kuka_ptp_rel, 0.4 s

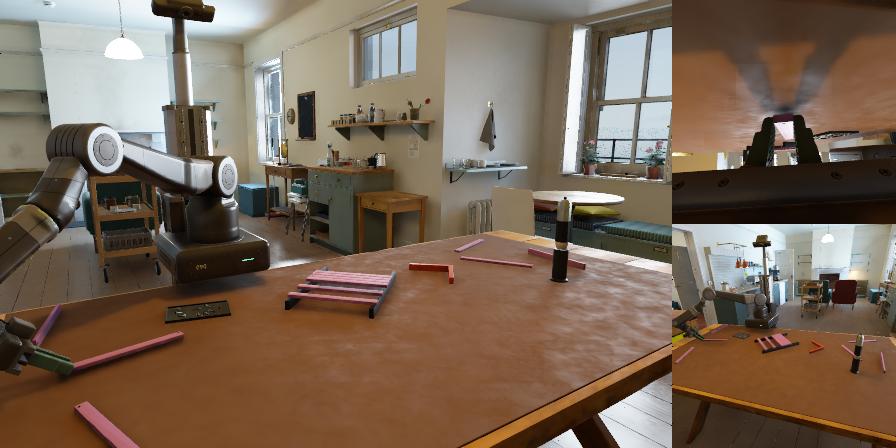R joints 48 85 32 24 109 28, 452 -399 23, -16 77 -62, -98 -21 0, 19. Torso joints 490. Base. Camera 1356 -373 415, -84 51 -19, 52 85 -1

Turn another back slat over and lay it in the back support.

PTP_REL {A1 -1.94, A2 -13.57, A3 16.65, A4 -3.59, A5 -13.27, A6 0.22}
GRIP(14.6)
